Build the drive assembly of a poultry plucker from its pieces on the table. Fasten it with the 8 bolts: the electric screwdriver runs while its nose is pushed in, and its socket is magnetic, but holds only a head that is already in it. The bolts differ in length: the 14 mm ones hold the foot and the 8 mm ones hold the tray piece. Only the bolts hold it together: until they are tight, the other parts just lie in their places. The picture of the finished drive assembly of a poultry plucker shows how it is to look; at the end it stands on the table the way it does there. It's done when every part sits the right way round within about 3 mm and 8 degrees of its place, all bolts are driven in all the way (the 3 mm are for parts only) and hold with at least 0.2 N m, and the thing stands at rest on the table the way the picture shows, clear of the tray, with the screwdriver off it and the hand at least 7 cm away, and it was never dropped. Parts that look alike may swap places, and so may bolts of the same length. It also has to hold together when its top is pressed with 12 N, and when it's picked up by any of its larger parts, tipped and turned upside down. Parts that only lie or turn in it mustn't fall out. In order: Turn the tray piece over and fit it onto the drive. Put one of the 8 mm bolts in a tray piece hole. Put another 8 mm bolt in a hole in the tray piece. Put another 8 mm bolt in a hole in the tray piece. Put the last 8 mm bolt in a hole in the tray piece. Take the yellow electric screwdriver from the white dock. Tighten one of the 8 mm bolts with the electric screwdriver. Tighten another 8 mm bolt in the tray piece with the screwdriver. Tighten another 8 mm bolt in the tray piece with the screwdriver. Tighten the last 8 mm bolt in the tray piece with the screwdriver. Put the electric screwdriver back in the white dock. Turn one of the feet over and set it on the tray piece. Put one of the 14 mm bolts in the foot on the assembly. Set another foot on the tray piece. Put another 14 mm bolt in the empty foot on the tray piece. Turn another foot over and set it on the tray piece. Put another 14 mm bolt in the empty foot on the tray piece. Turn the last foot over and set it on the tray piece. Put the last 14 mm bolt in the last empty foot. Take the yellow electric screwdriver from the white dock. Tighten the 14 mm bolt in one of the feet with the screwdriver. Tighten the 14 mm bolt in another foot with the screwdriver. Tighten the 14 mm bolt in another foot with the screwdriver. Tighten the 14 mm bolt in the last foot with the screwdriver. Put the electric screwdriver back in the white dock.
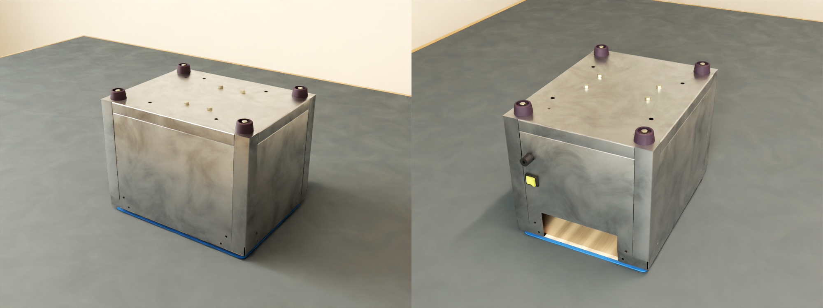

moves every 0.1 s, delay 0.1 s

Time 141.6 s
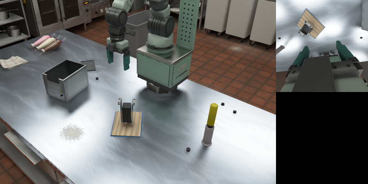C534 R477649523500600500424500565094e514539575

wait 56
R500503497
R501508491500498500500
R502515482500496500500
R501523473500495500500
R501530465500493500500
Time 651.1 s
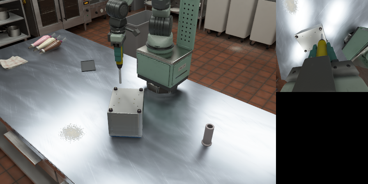C534 R474641525500600500517500599032e520538576

R491513501500500500500
R499511501
R501505500
hold
R500499500
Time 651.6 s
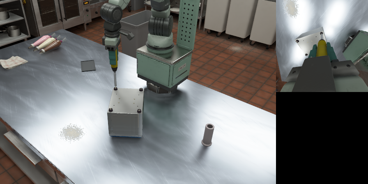C534 R472645525500600500517500599032e518539572

hold
hold
hold
hold
R500499499
hold
R499499499
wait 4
R500501500
R500503500
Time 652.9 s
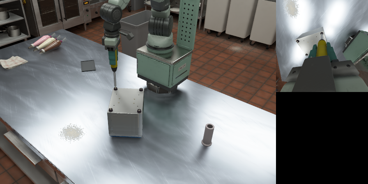C534 R472645524500600500517500599032e518539572

R501504500
R500504500
R500504500
R500505500
hold
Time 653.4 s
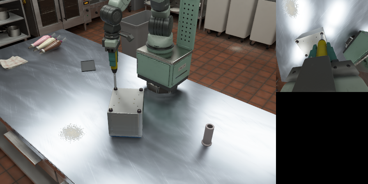C534 R472647524500600500517500599032e518540571

R500503500
hold
hold
hold
hold
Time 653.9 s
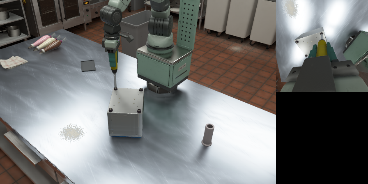C534 R472647524500600500517500599032e518540571

hold
R500503500
hold
R500503500
R500503500
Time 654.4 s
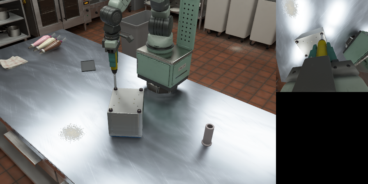C534 R472648524500600500517500599032e517540570

hold
R500503500
R500504500
hold
hold
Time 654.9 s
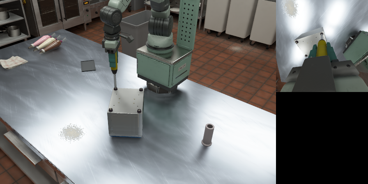C534 R472648524500600500517500599032e517540570

hold
hold
R500504500
hold
hold
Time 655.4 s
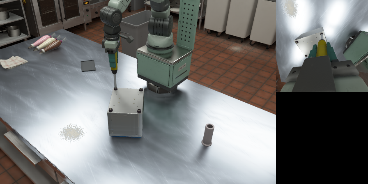C534 R472648524500600500517500599032e517540570

hold
hold
hold
R501504500
hold
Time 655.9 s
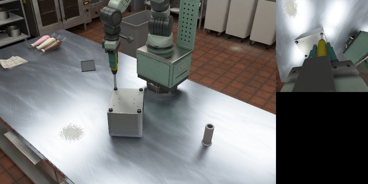C534 R472649524500600500517500599032e517540570

hold
hold
hold
R500504500
hold
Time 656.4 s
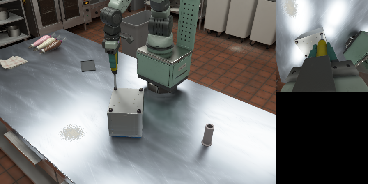C534 R472649524500600500517500599032e517540570

hold
hold
hold
hold
R500504500
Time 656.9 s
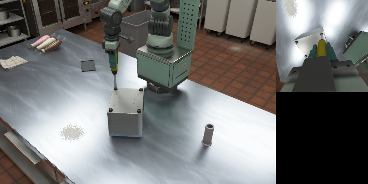C534 R472649524500600500517500599032e517540570

hold
hold
hold
hold
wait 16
R500503500e493500505
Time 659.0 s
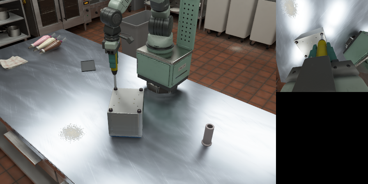C534 R472649524500600500517500599032e517540570

R500499501
R500494501
R500489499
R499486494
R498488479
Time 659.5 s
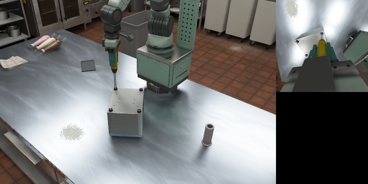C534 R472645524500600500517500599032e517539573

R497492463
R497495453
R497495448
R497494447
R497493451
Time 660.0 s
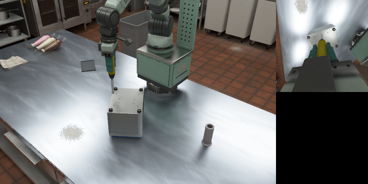C534 R470642499500600501517499599032e513546558

R498495454
R499499460
R498506474
R498512487
R498510496
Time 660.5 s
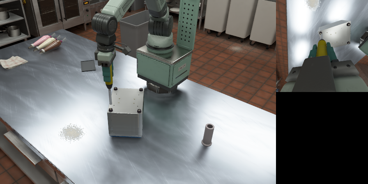C534 R470643482500600500517500599032e510553547

R499506499
hold
hold
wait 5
R500499499
R500499498500500501500
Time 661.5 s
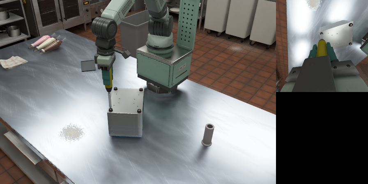C534 R469645482500600500517500599032e510555545

hold
R500499500
hold
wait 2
R501499501
hold
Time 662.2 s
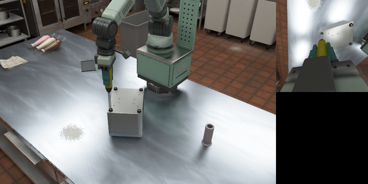C534 R470645482499600500517500599032e510554545

R501499500
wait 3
R500500500
R500502500
R500505500
R500506500
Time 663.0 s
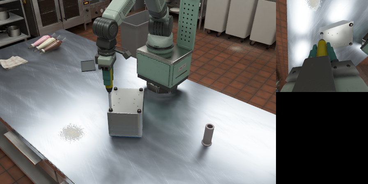C534 R470646482499600500517500599032e510554545

R500506501
R500506501
hold
hold
hold
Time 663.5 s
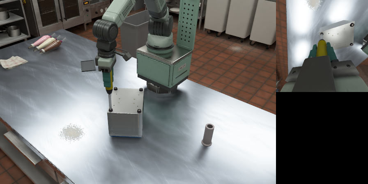C534 R470648482499600500517500599032e510555545

hold
hold
hold
hold
hold
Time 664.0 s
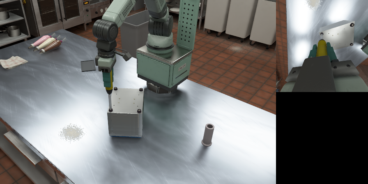C534 R470648482499600500517501599032e510555544

R500504501
R500505501
hold
hold
R500505500
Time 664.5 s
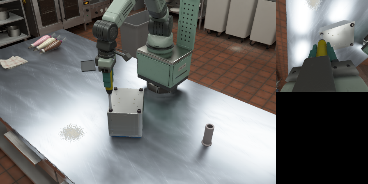C534 R470648482499600500517501599032e510555544

hold
hold
R500504501
R500505501
hold
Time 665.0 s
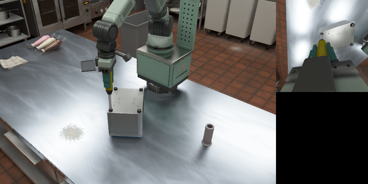C534 R470648481499600500517500599032e510555544

hold
hold
R500505501
hold
hold
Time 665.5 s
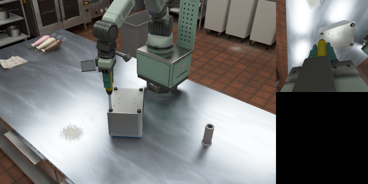C534 R470649481499600500517500599032e510555544

hold
R500505501
hold
hold
hold
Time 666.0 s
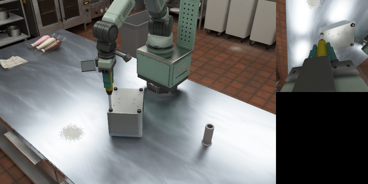C534 R470649482499600500517501599032e510555544

R500505501
hold
hold
hold
R500505501
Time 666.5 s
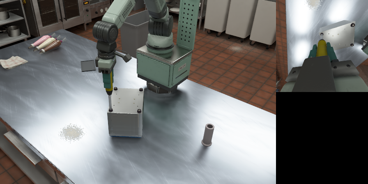C534 R470649481499600500516500599032e510555544

hold
hold
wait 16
R500504501
R500501501
R499496501
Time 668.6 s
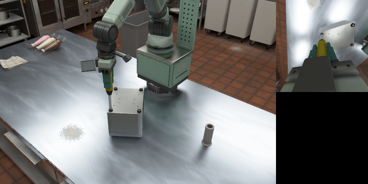C534 R470649481499600500517500599032e510555544

R498490502
R500484501
R506475498501500500500
R517474493500498500500
R531483487500495500500
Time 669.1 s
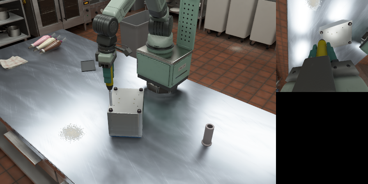C534 R473640481499600500516500599032e512553547

R544495481500493500500
R549504479500493500500
R549508479500494500500
R548508480500493500500
R547505483500493500500
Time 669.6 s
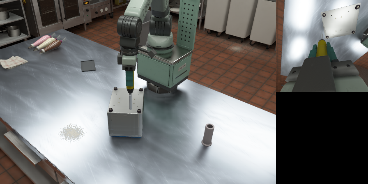C534 R498641470499600500503500600032e521554543

R549503485500493499500
R550503486500493499500
R551505488500493500500
R550506491500493500500
R551507495499493500500
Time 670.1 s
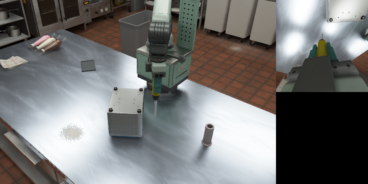C534 R522644464499600500491500600032e529555540

R549507498499493500500
R552508500500493500500
R549508503500493500500
R549508505500493499500
R550508506500493499500
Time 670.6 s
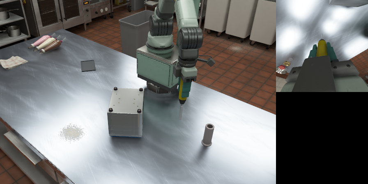C534 R551649465500600500477500597032e542557539

R550508506500493500500
R551508506500493500500
R548508506500494500500
R545511506500494500500
R528517504500496500500
